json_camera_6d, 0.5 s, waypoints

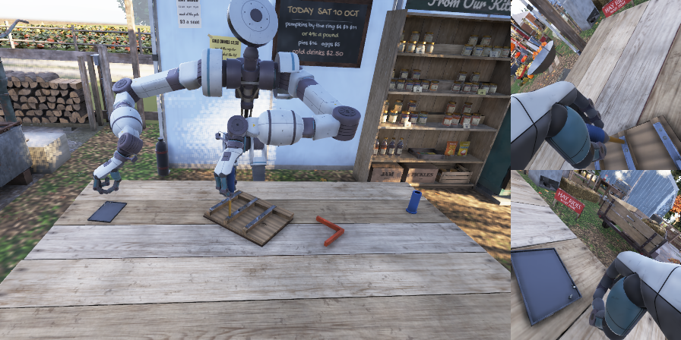R -676 105 1372, -9 91 41, -87 13 -47, 0, tips 24 51 133, 28 66 136, 9 55 81. L -102 82 1185, 16 88 45, 41 -47 78, 21, tips 21 -31 153, 33 -74 154, 8 -72 154. Base. Camera 750, 5 -90 -43
{"right": {"position": [-0.676, 0.105, 1.372], "rotation": [0.482, 0.397, -0.781, -0.872, 0.127, -0.473], "gripper": 0.000, "thumb": [0.024, 0.051, 0.133], "index": [0.028, 0.066, 0.136], "middle": [0.009, 0.055, 0.081]}, "left": {"position": [-0.102, 0.082, 1.185], "rotation": [-0.896, -0.059, 0.439, 0.413, -0.472, 0.779], "gripper": 0.021, "thumb": [0.021, -0.031, 0.153], "index": [0.033, -0.074, 0.154], "middle": [0.008, -0.072, 0.154]}, "base": [0.000, 0.000, 0.000]}

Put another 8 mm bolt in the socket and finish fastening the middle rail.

{"right": {"position": [-0.676, 0.105, 1.371], "rotation": [0.482, 0.397, -0.781, -0.872, 0.127, -0.473], "gripper": 0.000, "thumb": [0.025, 0.055, 0.131], "index": [0.028, 0.062, 0.134], "middle": [0.009, 0.055, 0.081]}, "left": {"position": [-0.100, 0.084, 1.183], "rotation": [-0.897, -0.059, 0.439, 0.413, -0.472, 0.779], "gripper": 0.006, "thumb": [0.022, -0.057, 0.146], "index": [0.031, -0.061, 0.149], "middle": [0.008, -0.061, 0.149]}, "base": [0.000, 0.000, 0.000]}
